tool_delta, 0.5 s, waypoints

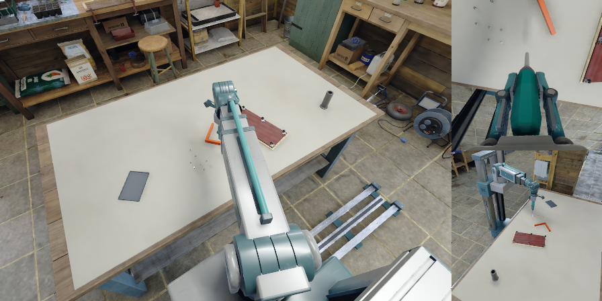R -5 708 628, 1 100 1, 67 -2 74, 28. Base. Camera 902, 0 79 61, 100 0 0

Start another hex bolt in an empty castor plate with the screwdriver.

R596400508501501501472
